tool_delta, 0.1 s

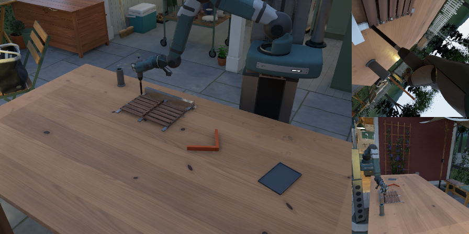R -226 715 1572, -58 16 80, -79 12 -60, 0, tips 35 62 104, 20 36 69, 6 35 71. Base. Camera 880, -1 55 83, 100 1 0

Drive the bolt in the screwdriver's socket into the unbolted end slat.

R501500500500500500500t500503499i500510489m500507483 B500500500
